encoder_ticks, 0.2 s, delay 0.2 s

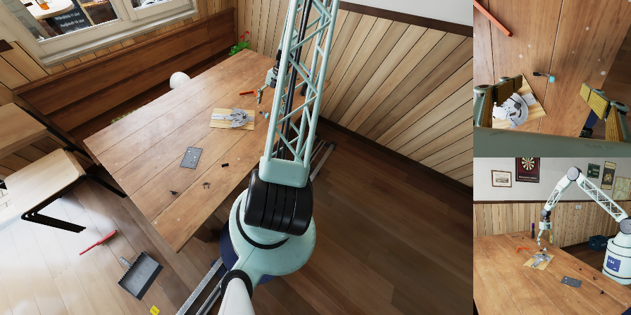R joints 62 50 101 7 34 19, 413 -664 843, 3 11 -99, -100 -4 -3, 154. Torso joints 155. Base. Head -50 57. Camera 25 156 1571, 35 -42 -84, -77 -64 0
2752,2615,3198,2133,2434,2269,154,155,0,0,2048,1476,2698

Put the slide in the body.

2745,2612,3209,2111,2415,2284,154,155,0,0,2048,1476,2699
